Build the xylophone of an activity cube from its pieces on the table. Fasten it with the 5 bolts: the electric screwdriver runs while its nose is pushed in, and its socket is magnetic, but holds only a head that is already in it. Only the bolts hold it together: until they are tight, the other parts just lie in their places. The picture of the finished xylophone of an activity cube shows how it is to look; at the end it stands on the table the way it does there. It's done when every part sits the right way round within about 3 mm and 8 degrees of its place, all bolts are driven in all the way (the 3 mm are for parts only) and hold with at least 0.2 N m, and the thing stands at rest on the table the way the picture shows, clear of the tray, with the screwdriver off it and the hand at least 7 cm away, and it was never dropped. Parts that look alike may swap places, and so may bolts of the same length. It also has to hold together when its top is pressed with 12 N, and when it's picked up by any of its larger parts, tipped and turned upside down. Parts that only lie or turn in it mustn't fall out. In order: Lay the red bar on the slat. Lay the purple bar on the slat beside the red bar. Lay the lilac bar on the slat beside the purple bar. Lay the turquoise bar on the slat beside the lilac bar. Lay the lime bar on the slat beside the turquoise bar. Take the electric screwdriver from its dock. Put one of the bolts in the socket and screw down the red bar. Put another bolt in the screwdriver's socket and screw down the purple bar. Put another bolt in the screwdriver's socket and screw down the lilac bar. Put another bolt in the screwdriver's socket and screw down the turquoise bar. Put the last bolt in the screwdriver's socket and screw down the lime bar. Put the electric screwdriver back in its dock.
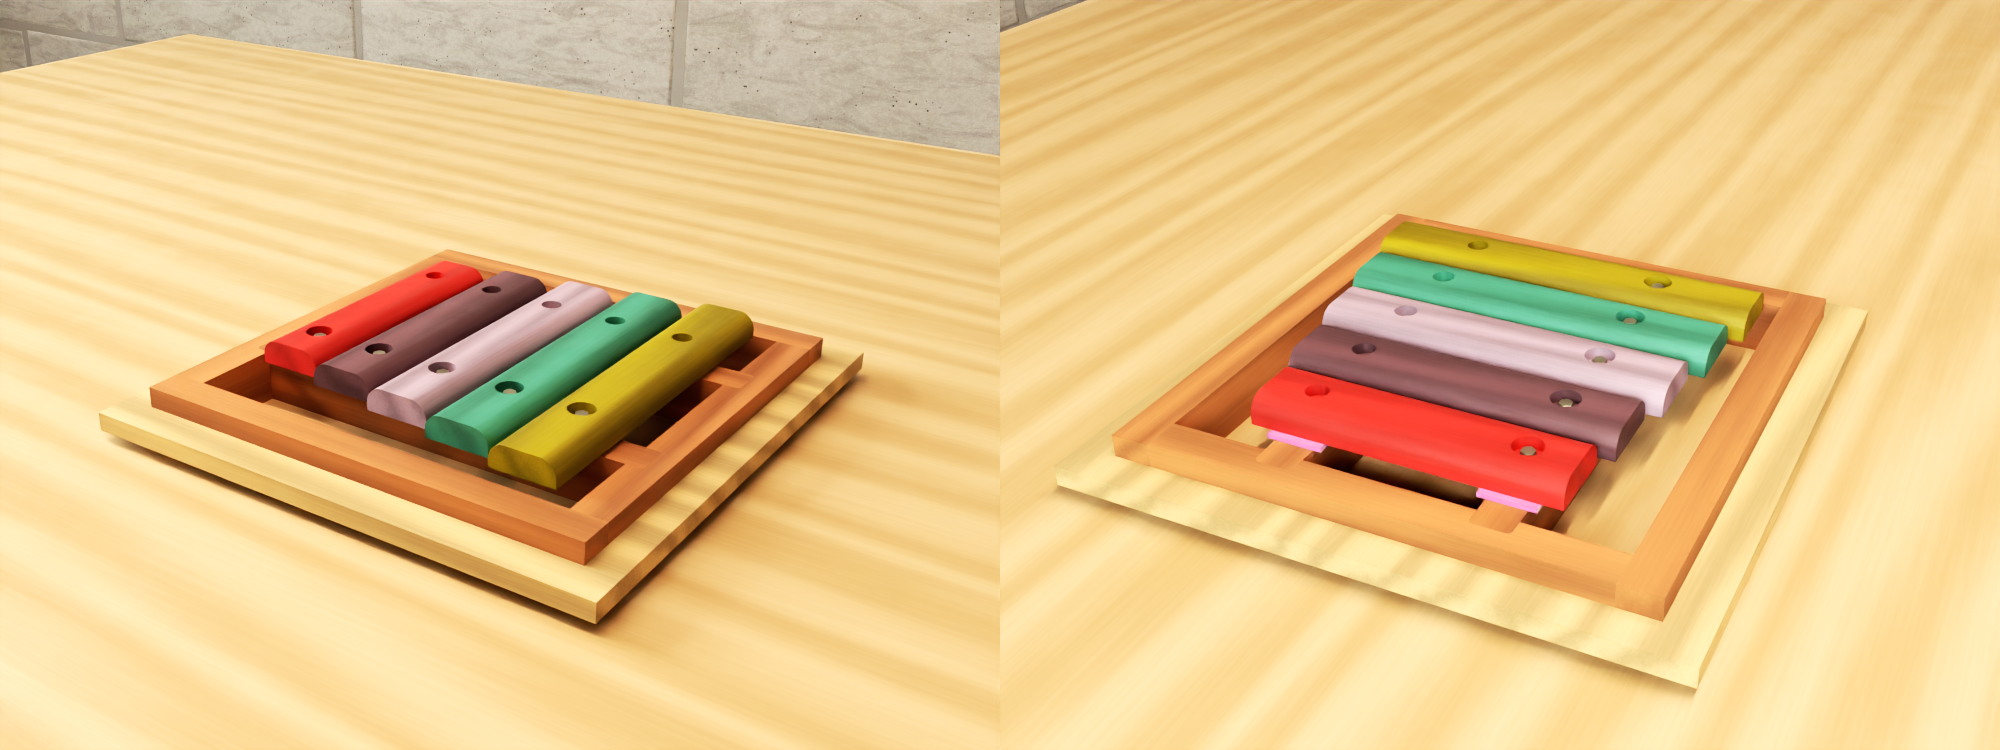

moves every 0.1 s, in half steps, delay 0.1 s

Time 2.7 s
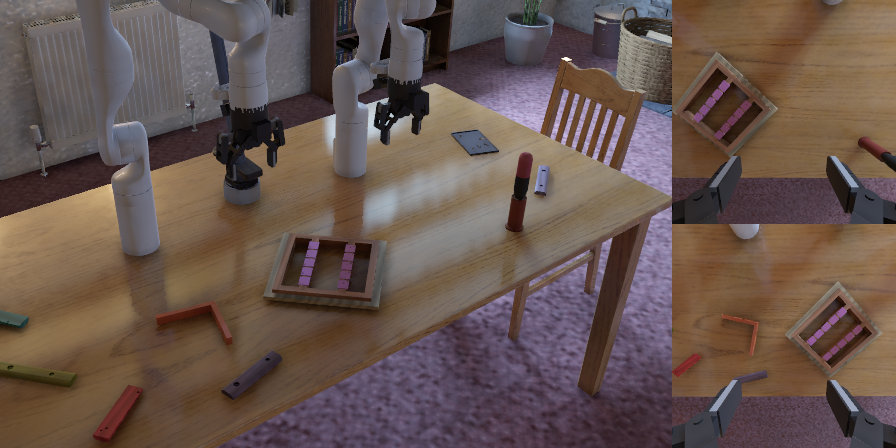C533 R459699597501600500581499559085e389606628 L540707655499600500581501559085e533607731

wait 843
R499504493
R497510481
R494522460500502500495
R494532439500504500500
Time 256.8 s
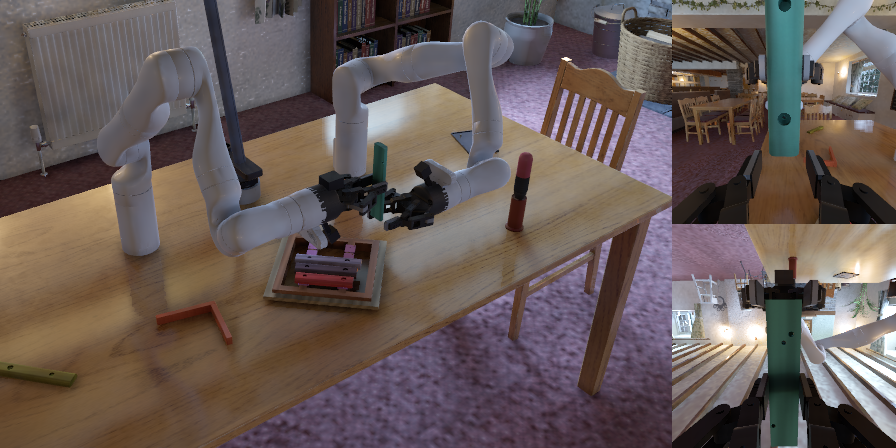C533 R523699588579500561439498579030e429640584 L526721591420500439439501580048e591664692

hold
L500500500500500500460
L500500500500500500460
L502500499500500500460
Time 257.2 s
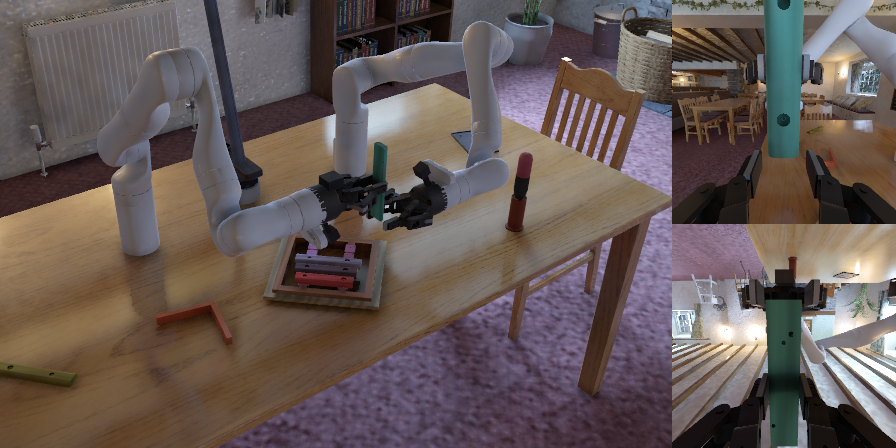C533 R523699588579500561439498579030e429640584 L525721591420500439439501580048e591664692

L500500500500500500468
L500500500
hold
hold
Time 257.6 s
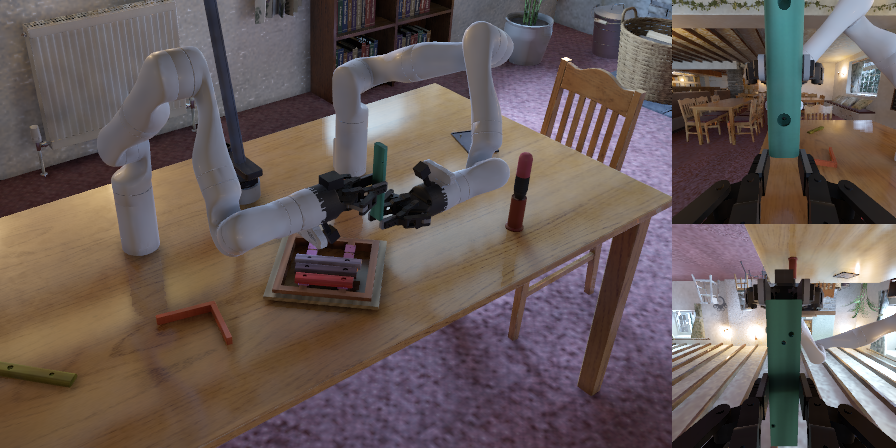C533 R523699588579500561439498579030e429640584 L525721591420500439439501580030e591664692

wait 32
R500500500500500500522
hold
hold
hold
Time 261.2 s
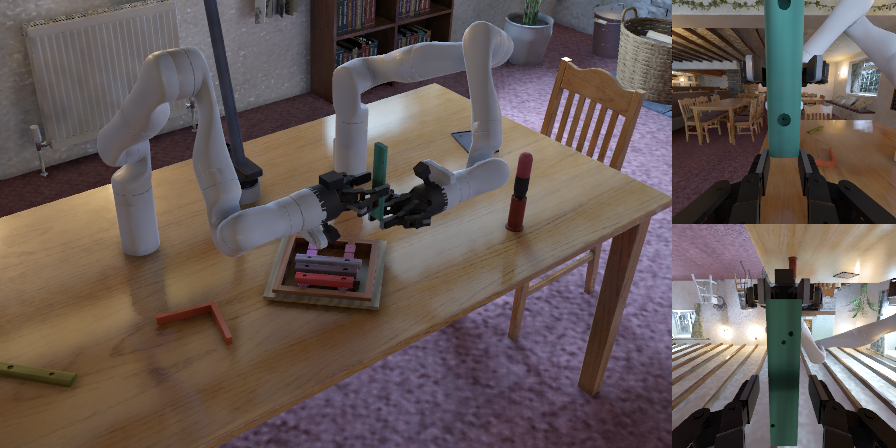C533 R523699588579500561439498579053e429640584 L526721591420500439439501580030e591664692

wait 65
R499498498
R489498491
R474498480 L501500502
R452502467500500503500 L509500508
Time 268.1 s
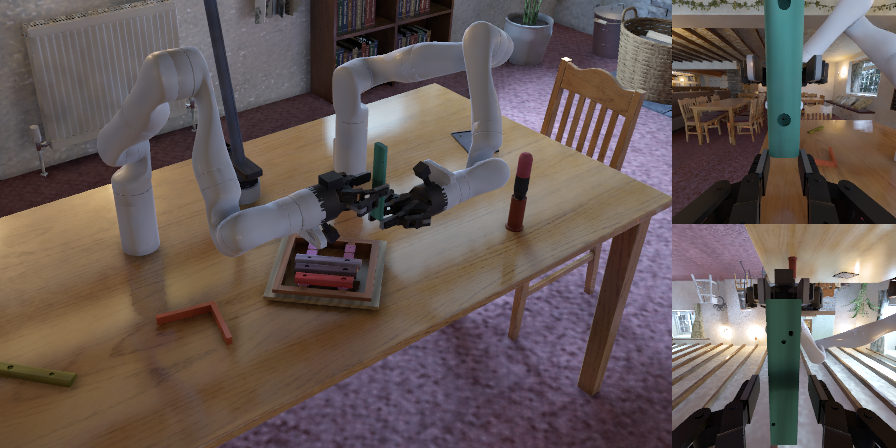C533 R522699587579500561439498579053e427640583 L525721591420500439439501580030e591664692

R435508459498500507503 L519502515500500497500e501492507
R418520455497500518503 L521512527502502485500
R409530457495500528503e470480502 L512522538505502472500
R403536460495500534495 L506532546507502457500
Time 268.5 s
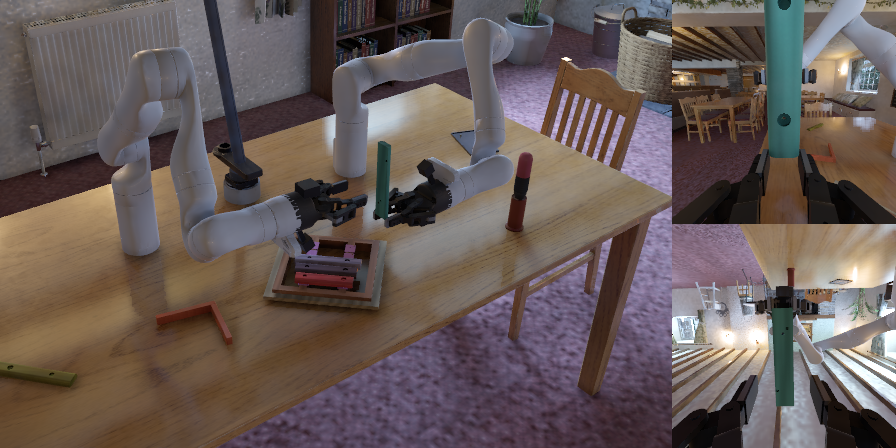C533 R507702579579508560440494580056e420637582 L529723595420506440440505580030e589658696

R403542460495502537500 L500540551510504448500
R405544461495504539500 L494540551512508444500
R405544464493504538500 L490542549512510441500
R402542464493504538500 L488542547514512440500
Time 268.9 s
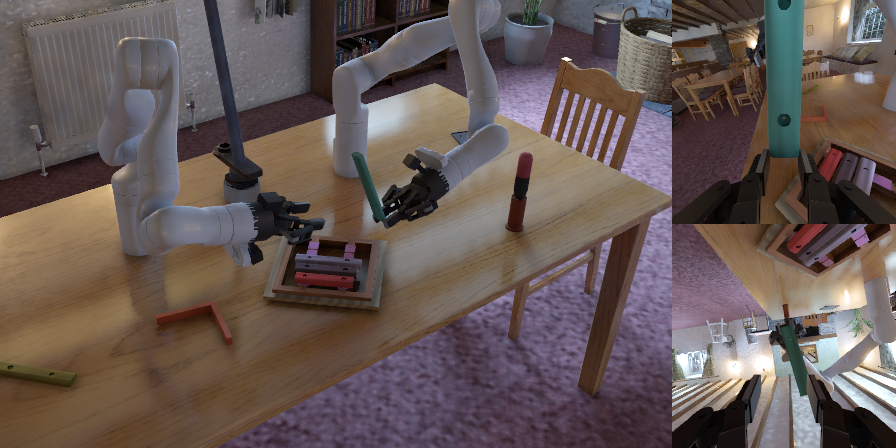C533 R486711570576531557446482582050e414633584 L528731606427539444448520583030e576638700

R400544462492506539500 L488542547515514441500
R402544464492508539500 L490544546518516444500
R399548464492508539500e496490511 L490546543518518444500
R399548464491508538503 L489546542519520446500
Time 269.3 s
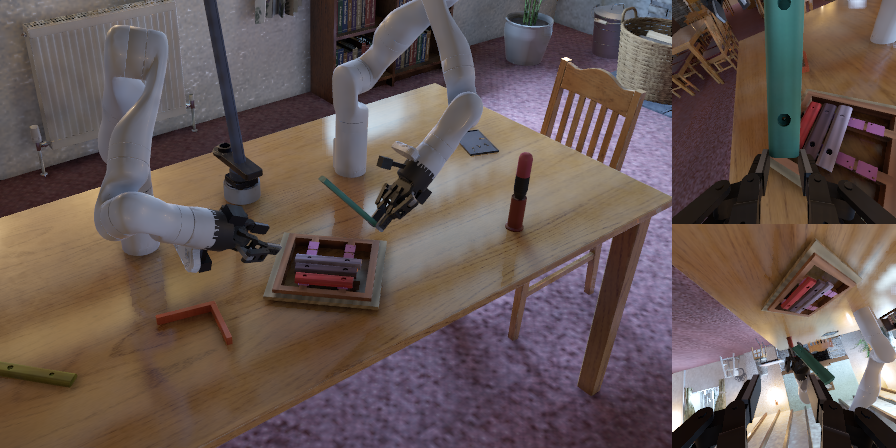C533 R465720562568553551457473586050e411630586 L526741616444571458467528590030e555625700

R399548464489510536500 L490542540520520450500
R397548465489512536500 L491542538520520453500
R399546467491512538494 L491544535520520456500
R400546465489512536500 L491544529521520457500
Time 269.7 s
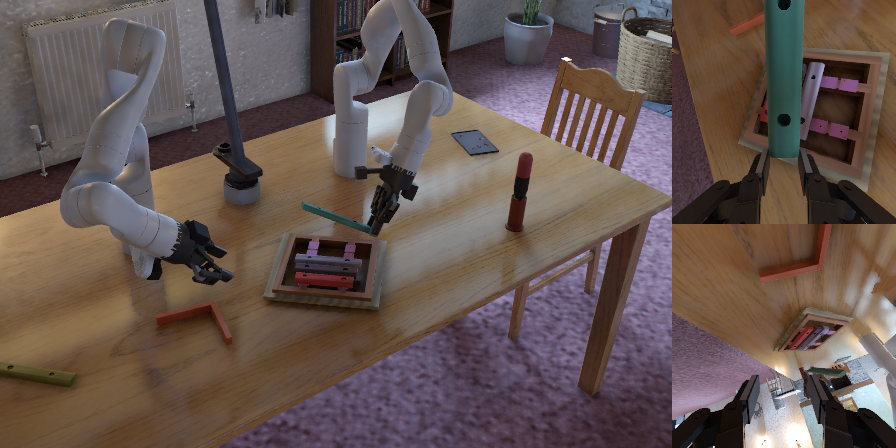C533 R446729555557570542470470590053e410629587 L524749623465590473488524596030e540621697

R399548464488512535500 L494542527522520459500
R397550465488514535500 L494544521522518462500e404520451
R399548467488516535500 L496546517521516466500
R400546468487516533500 L497544508516512478500
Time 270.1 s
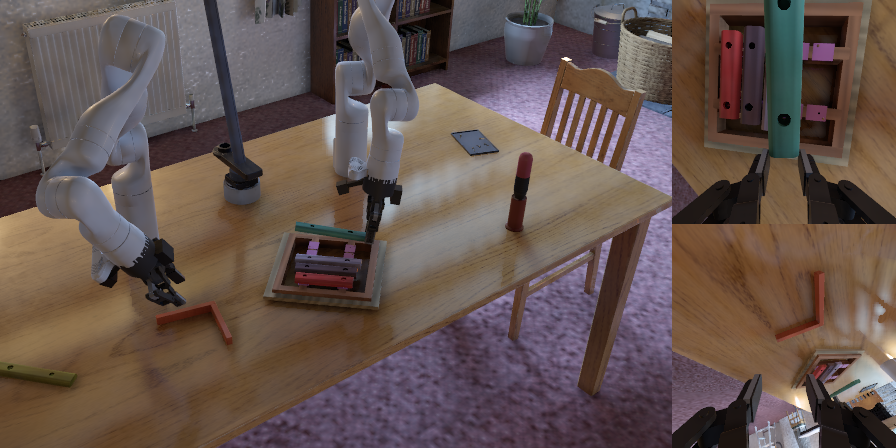C533 R421740547540587530489472595048e409628587 L522759629492599492509508599030e518624687

R403544465484516533500e520504504 L497542505511506488500
R402542464484516533500 L500532503
R402542464484516533500 L498520501502502499500
R402544464482516531500 L503508500
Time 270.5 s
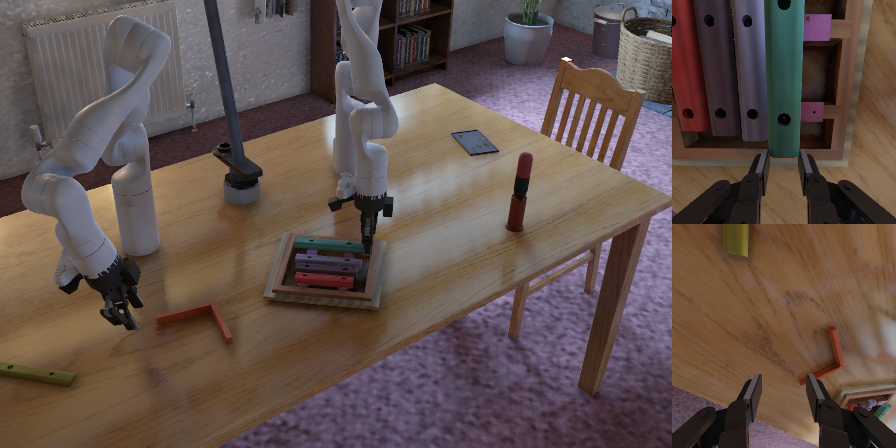C533 R400749539522596516506482598048e412630587 L522766630500600499513501599030e514628681

R407550467481516530500
R414552472484514525500
R428552476487510519500
R450550483492506512500
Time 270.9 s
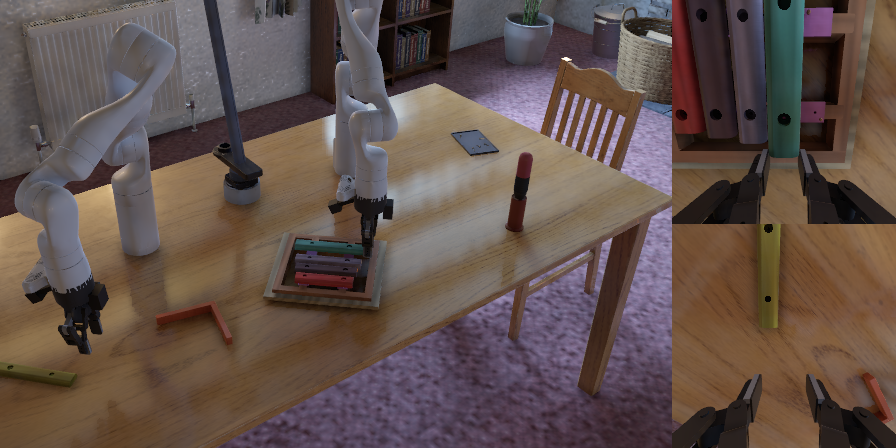C533 R383758533506600505518494598048e414632584 L522767630500600499514501599030e514628681

R474546491
R489534496
R499524498498500501500
hold
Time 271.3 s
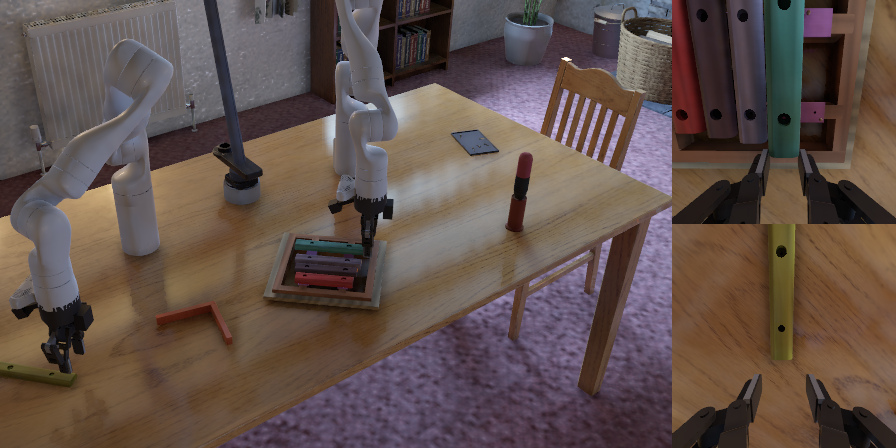C533 R375768530501600501521498598048e413638578 L522767630500600499514501599030e514628681

R501506502
R500500500
hold
hold
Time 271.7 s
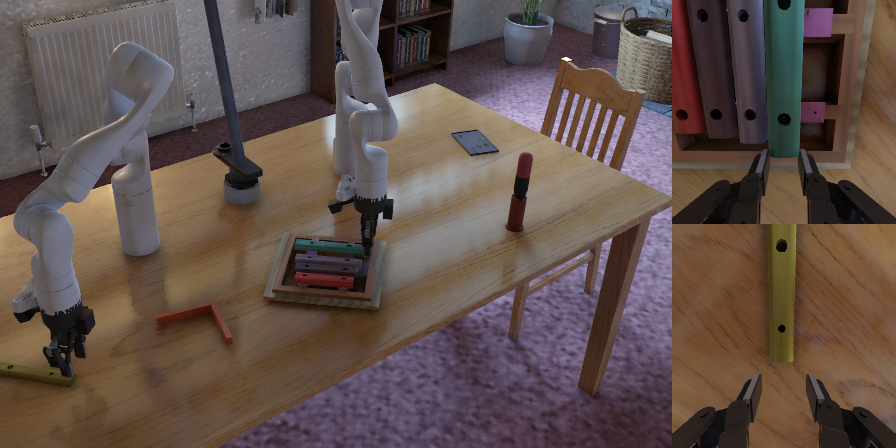C533 R375769530501600501521499598048e413638578 L522767630500600499514501599030e514628681

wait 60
L500502500
L500506500
L498510501
L500512500
L500512500
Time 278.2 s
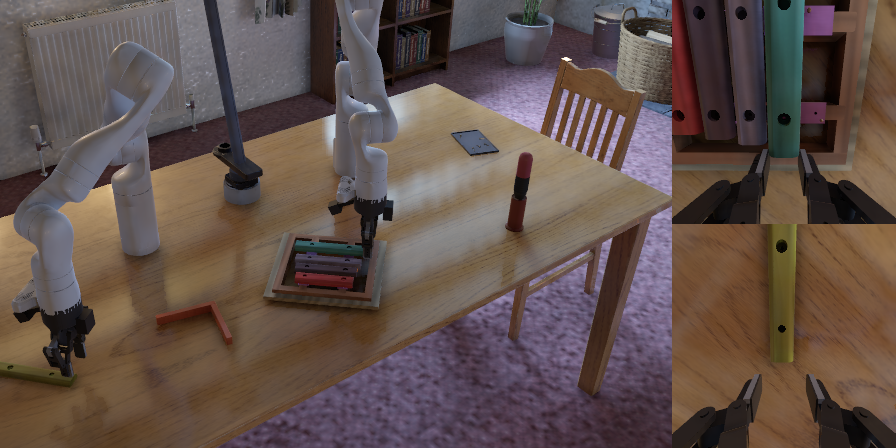C533 R375769530501600501521499598048e413638578 L522768630500600499514501599030e514629680

L500510500
L500508500
L500506500
L500506500
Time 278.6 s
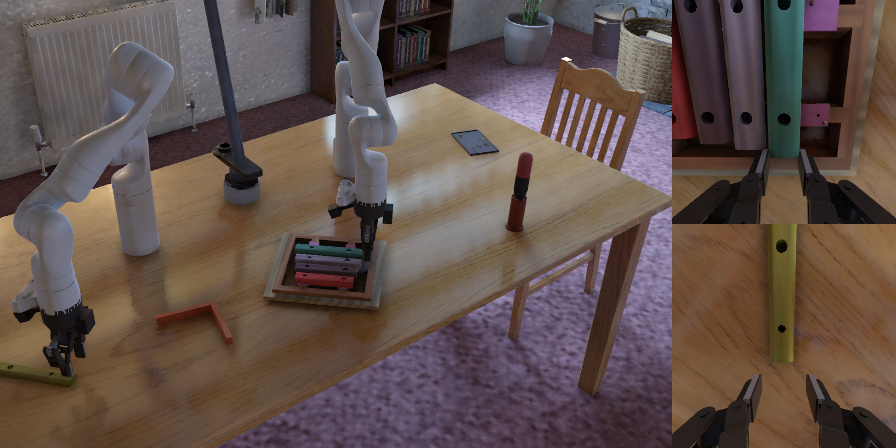C533 R375769530501600501521499598048e413638578 L522770630500600499514501599030e514630679

hold
hold
hold
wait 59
L500502500502500499515
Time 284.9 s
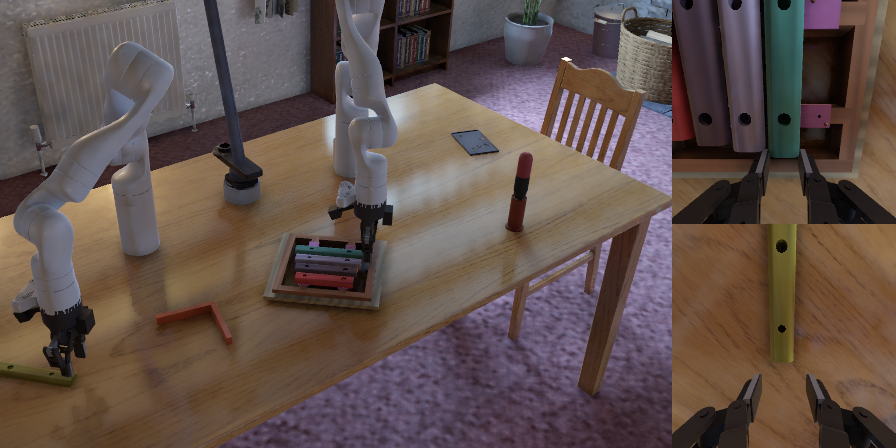C533 R375769530501600501521499598048e413638578 L522771630500600499514501599030e514630679

L500502500502500499511
L500502500500500500500
hold
hold
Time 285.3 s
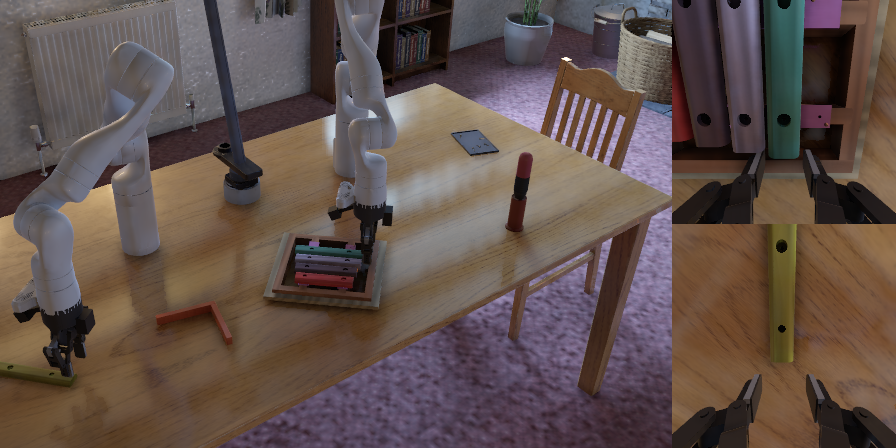C533 R375769530501600501521499598048e413638578 L522771630500600499514501599042e514630678

L500494500
L500486500
L502474499
L500464500
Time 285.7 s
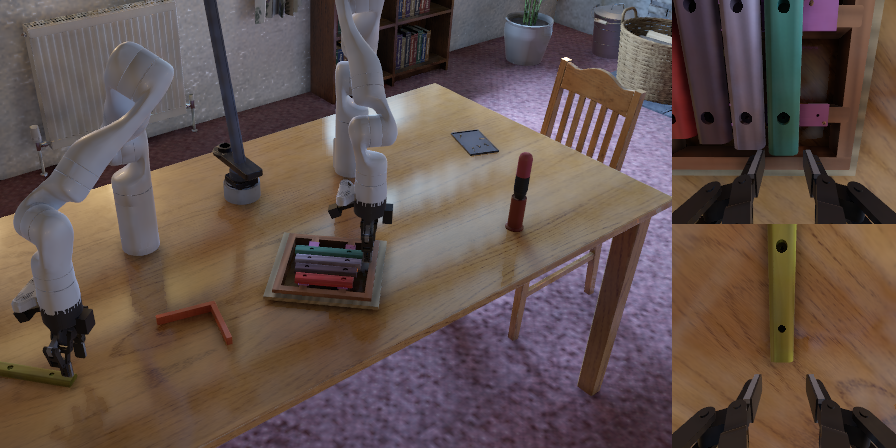C533 R375769530501600501521499598048e413638578 L522769630500600499514501599042e514629680

L500462500
L500468500
L500478500
L500484500
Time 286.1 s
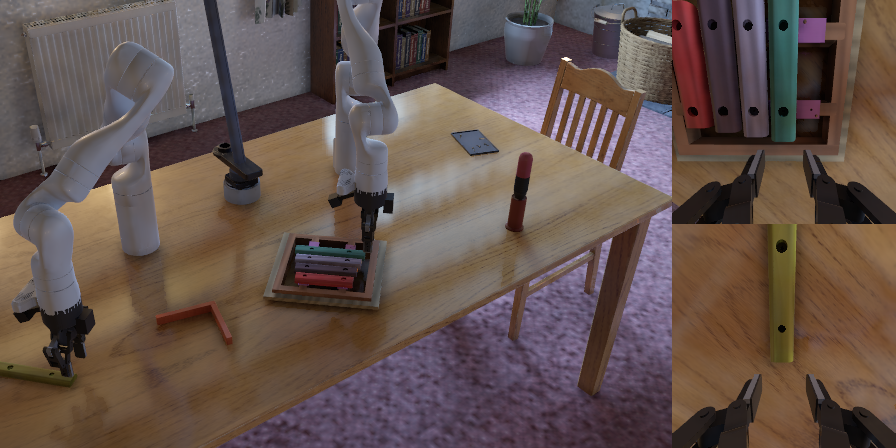C533 R375769530501600501521499598048e413638578 L522762630500600499514501599042e514626684

L500494500
hold
hold
L500500500
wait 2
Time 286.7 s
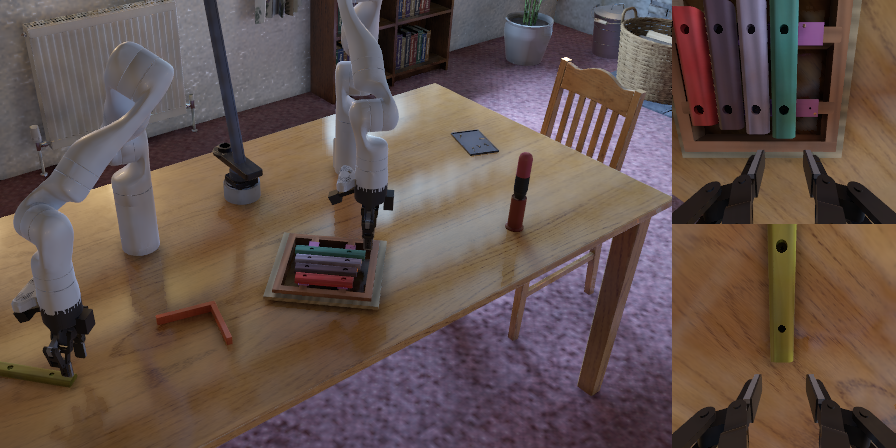C533 R375769530501600501521499598048e413638578 L522761630500600499514501599042e514625685

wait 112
R500502500
R499512498
R499522498
R497530497
R500530497
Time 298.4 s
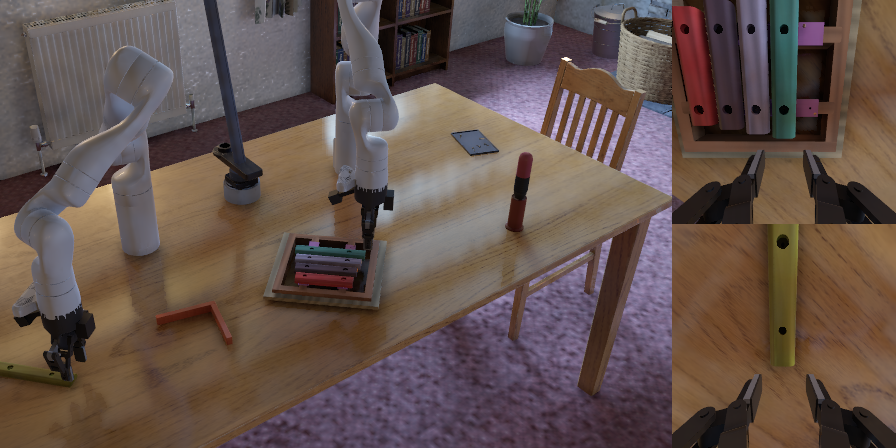C533 R375773530501600501521499598048e413640576 L522761630500600499514501599042e514625685

R500526500
R500518500
R498514501
R501512502
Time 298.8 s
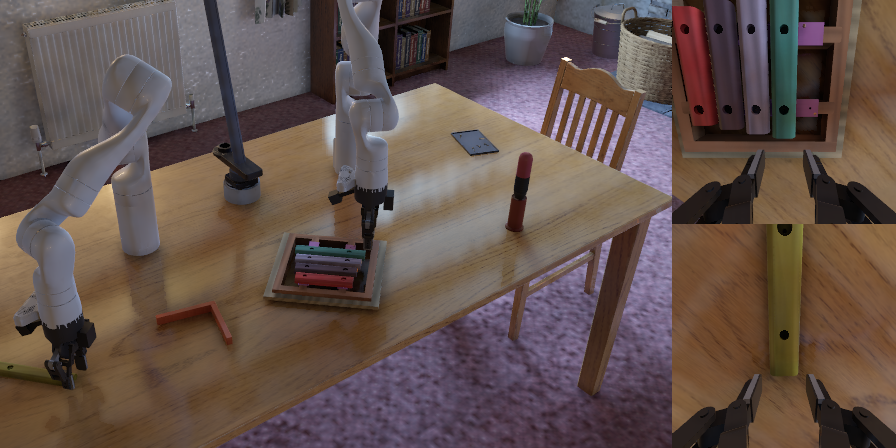C533 R375777530501600501521499598048e413642574 L522761630500600499514501599042e514625685

R499506498
R499504498
R499502498
hold
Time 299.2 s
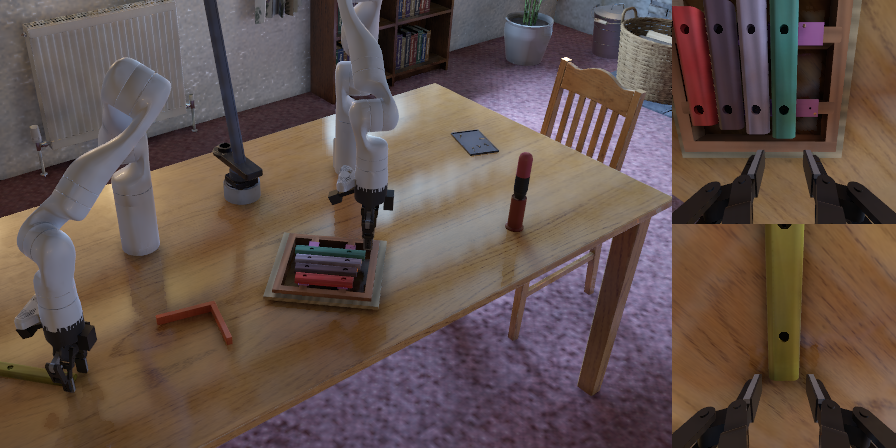C533 R375778530501600501521499598048e412643573 L522761630500600499514501599042e514625685

R500500500500500500460
R500500500500500500460
R500500500500500500460
R500500500500500500460
R500500500500500500490
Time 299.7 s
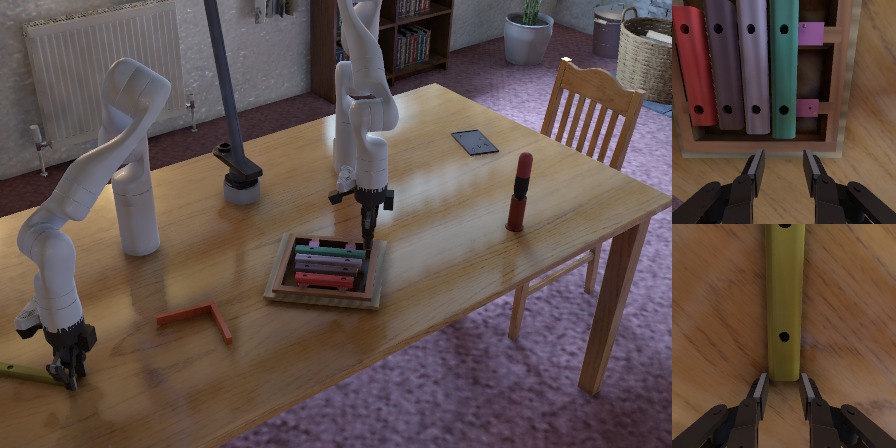C533 R375779530501600501521499598031e412643573 L522761630500600499514501599042e514625685

R500500500500500500490
R500500500500500500490
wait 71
R500488500 L503492503e493496504
R500474503 L507484505500500500504
R505450503498496501500 L525480516500494500500
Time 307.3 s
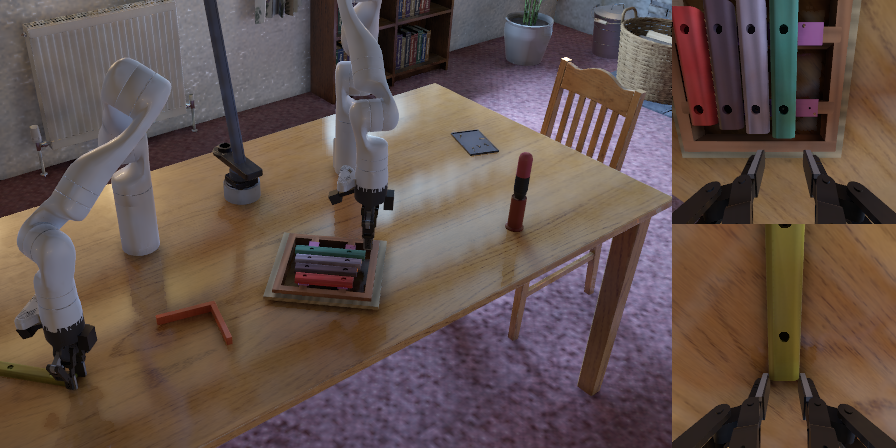C533 R375777530501600501521499598030e412641574 L523760630500600499513501599042e514624686

R515434508500490500500 L548482533500488500500
R537424515500474500500 L569480546500474500500
R556430531501456502500 L578474549500458500500
R580448542501442502500 L584474554500448500500
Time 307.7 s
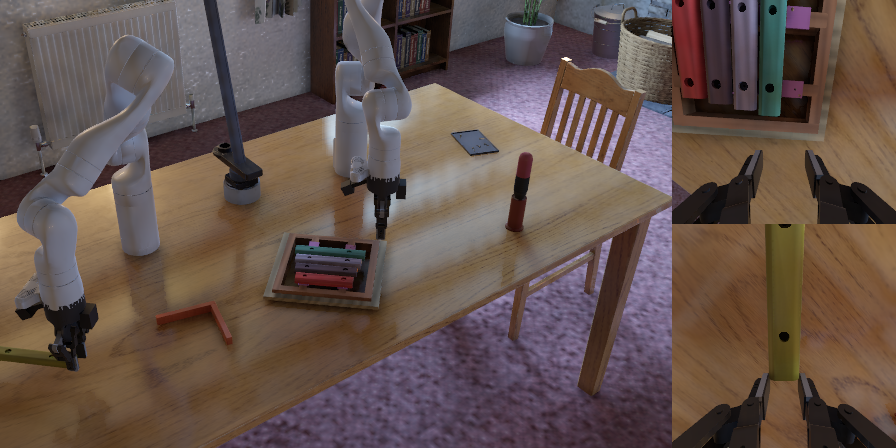C533 R380763532501600500507500600030e414631586 L534755638501600499500501600046e518620692

R589464547501438502500 L583478558498448501500
R596480549503436500500 L583480558500448503505e519484531
R596488549500436500500 L581478556501448502500
R596496551500438500500 L576478550500452500500
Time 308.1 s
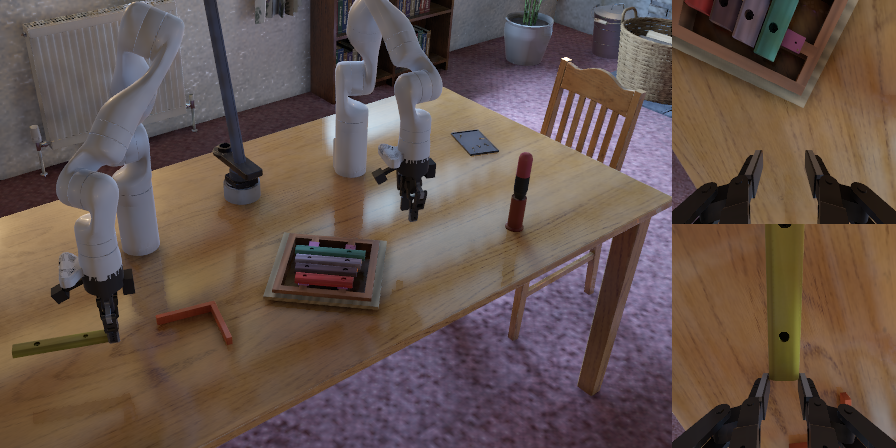C533 R396756541500600501468499595030e417624598 L549751648500600499466501594048e522617698

R597498553500438500500 L565482544502460499500
R594498556500438500500e520484549 L554484535502474499497
R593498557500438500500 L541488525
R591500558500438500500 L530492516500498500500
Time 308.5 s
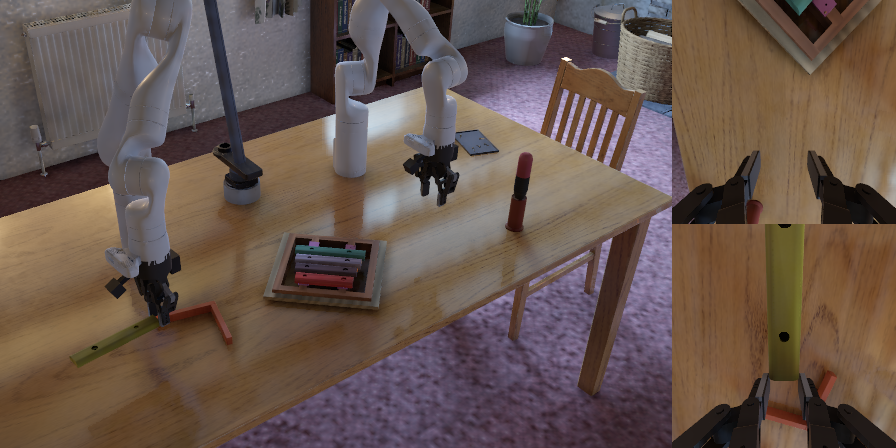C533 R419756554499600501424499565030e421619611 L564747658500600499440501580047e526615703

R591498561502438499500 L519498510
R586500568502438499500 L510500505
R582500572499436498500
R576500580500436500500
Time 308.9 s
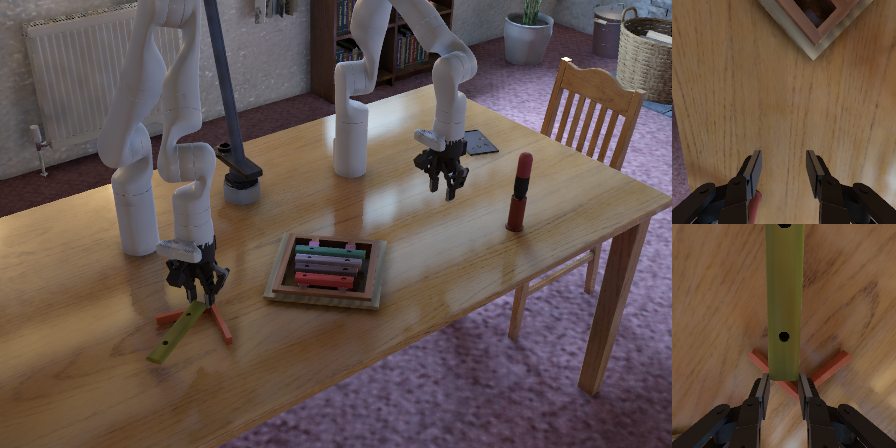C533 R438756567500600501403499524030e422617620 L568746660500600499440501580048e528615704

R570500585500438500500 L500500500
R565498586499438498500
R559498592500438500500
R554496594500438500500
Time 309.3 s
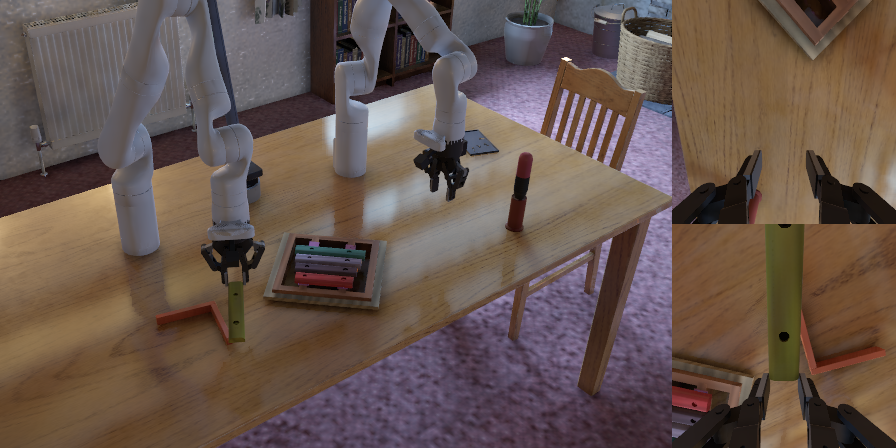C533 R453756586499600500403499477030e422614628 L568746660500600499440501580048e528615704

R549496595500438500500
R542498599502438499500
R539502602502438499500
R539502599500438500500
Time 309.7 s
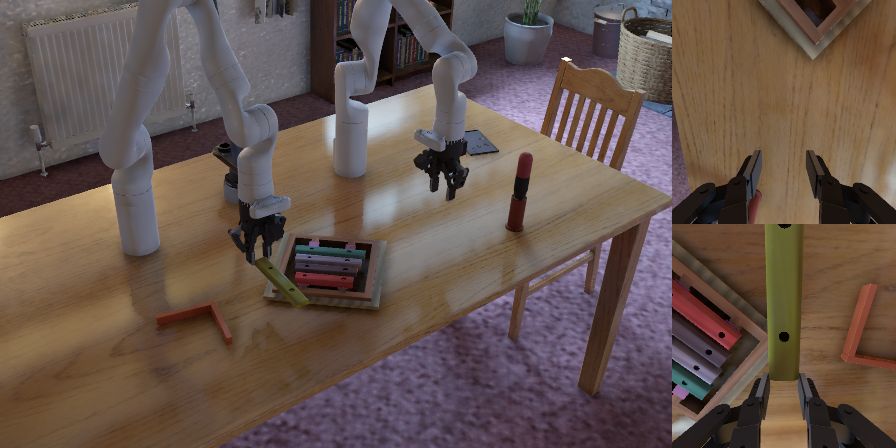C533 R462755604499600500419499441030e422613634 L568746660500600499440501580048e528615704

R539504602500436500500
R540508600502436499500
R542514602502438499500
R538522592500448500500
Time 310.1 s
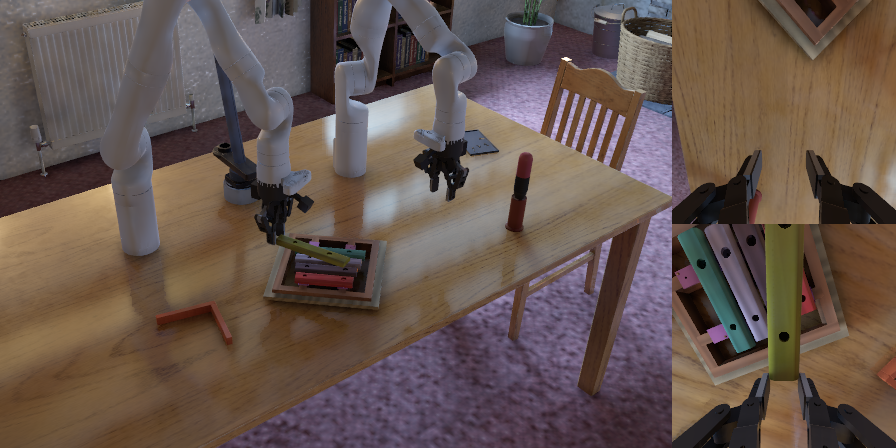C533 R470756626499600500456499410030e423613639 L568746660500600499440501580048e528615704

R533532580499460498500
R525538553500476497500
R515540529502490499500
R506534510502498499500
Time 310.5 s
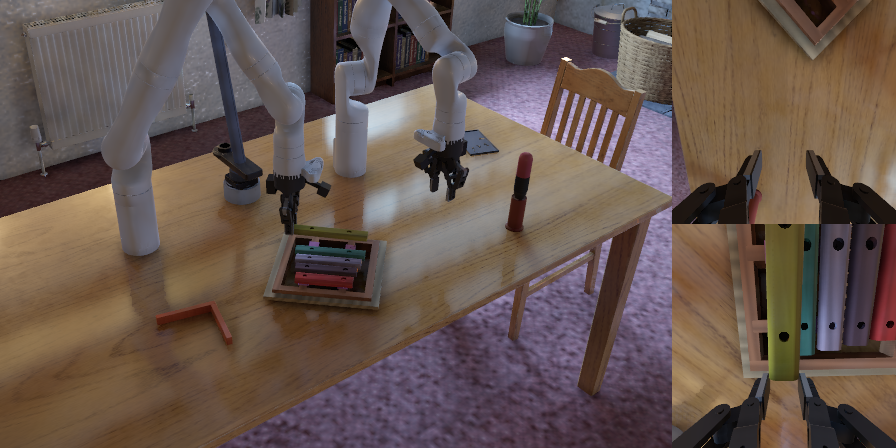C533 R478764643500600499486499401030e434618644 L568746660500600499440501580048e528615704

R500524503
R499512498
hold
hold
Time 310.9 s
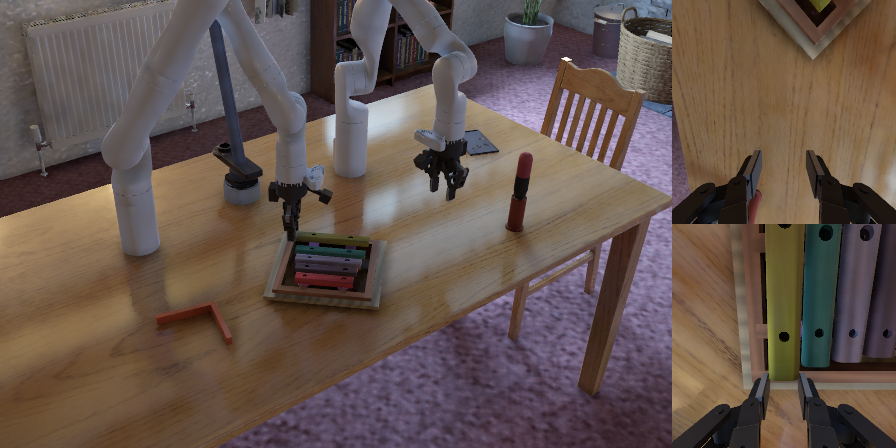C533 R478768644500600499486499401030e436620644 L568746660500600499440501580048e528615704

hold
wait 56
R500504500
R500510500
R500512500
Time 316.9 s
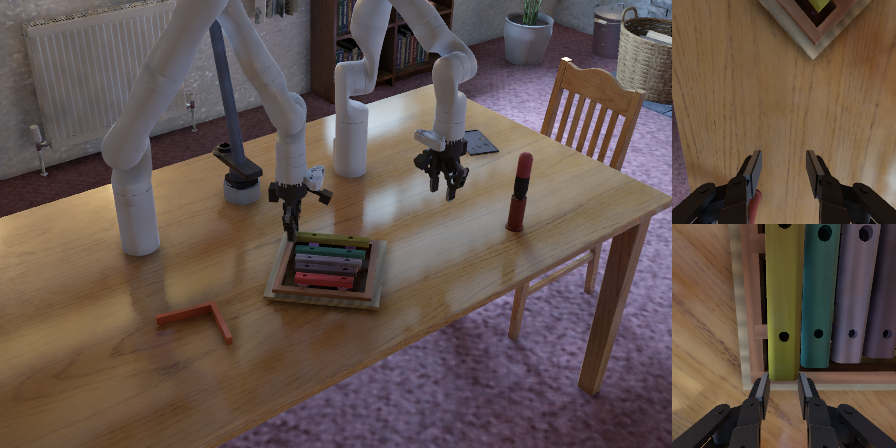C533 R478768644500600499486499401030e437620644 L568746660500600499440501580048e528615704

R500510500500498500500
R500508500
R500508500
R500506500
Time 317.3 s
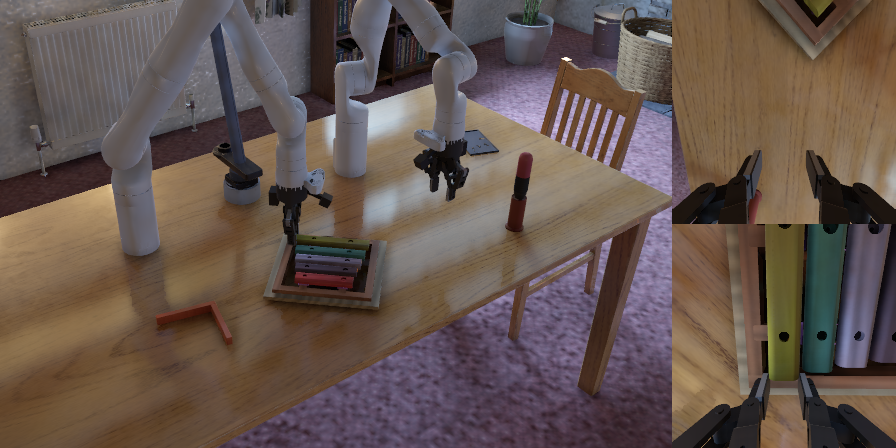C533 R478771644500600499487499401030e439621644 L568746660500600499440501580048e528615704

R500506500
hold
hold
R500502500
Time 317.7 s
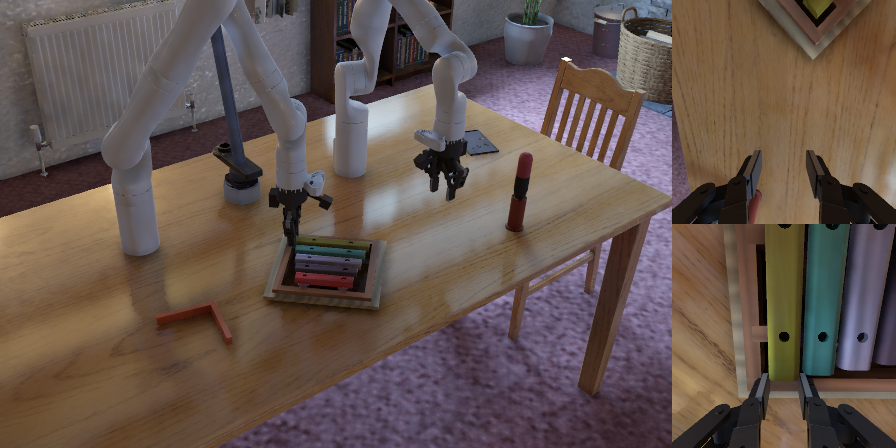C533 R478772644500600499487499401030e440621644 L568746660500600499440501580048e528615704

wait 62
R500500500500500500514
R500500500500500500511
hold
hold
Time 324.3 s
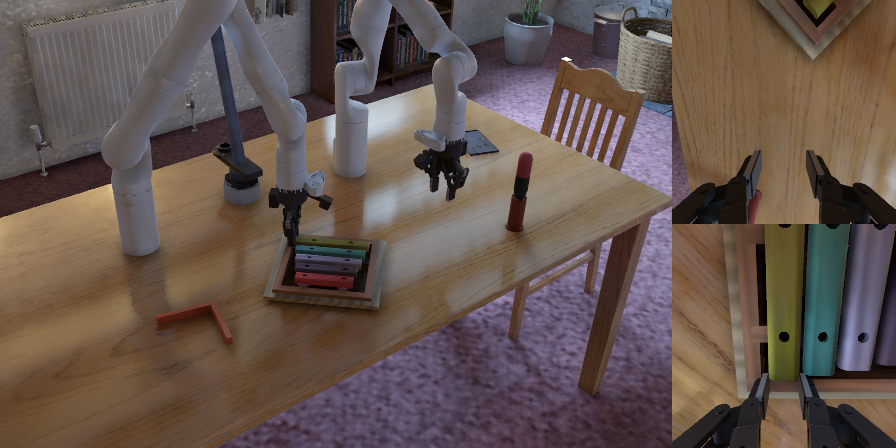C533 R478772644500600499487499401033e440622644 L568746660500600499440501580048e528615704

R500498500
R500492500
R500480500
R501468502
